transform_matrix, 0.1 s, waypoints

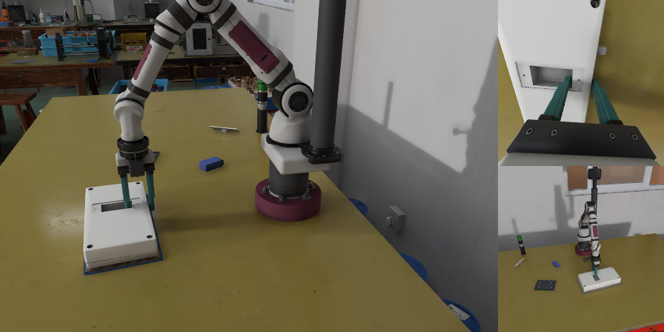R 372 4 803, 1 0 -100, -99 -10 -1, 42. Camera 314 918 1303, -20 -89 -41, -97 22 0
matrix: 0.102 -0.995 0.011 0.372 -0.995 -0.102 -0.001 0.004 0.003 -0.011 -1.000 0.803; gripper: 0.042

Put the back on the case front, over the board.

matrix: 0.104 -0.994 0.017 0.367 -0.995 -0.104 0.003 0.001 -0.001 -0.017 -1.000 0.803
